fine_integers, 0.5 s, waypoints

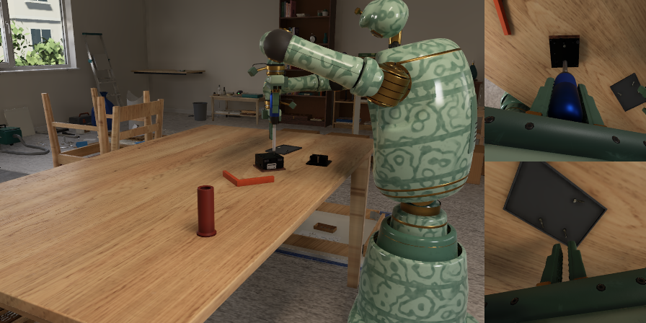R 613 -184 63, -1 0 -100, -58 82 0, 10. L 508 65 216, 0 0 -100, 50 -87 1, 34. Base. Camera -71 1533 427, 42 -87 -25, -90 -43 0
61316,-18351,6289,9479,-29881,-21,1006,50795,6523,21580,30303,8103,54,3439,0,0,0

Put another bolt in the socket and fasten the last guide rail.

61305,-18354,6301,9478,-29882,-28,1006,50711,6552,20911,30272,8094,44,7,1,-50,0
